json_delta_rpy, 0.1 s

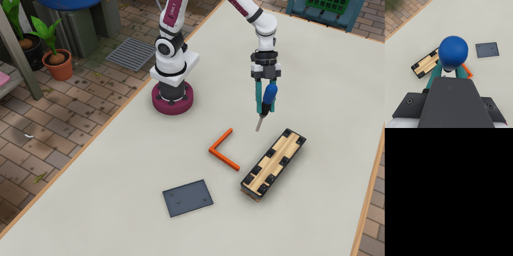R 398 -82 1002, 33 -46 -82, -80 -60 2, 29. Camera 539 -804 1764, -31 55 -78, 87 49 1

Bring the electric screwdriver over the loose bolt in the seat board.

{"arm": {"position": {"x": 5.1, "y": -21.0, "z": -4.0}, "rotation": {"roll": -0.9, "pitch": -0.7, "yaw": -5.4}, "grip": 0.24}}
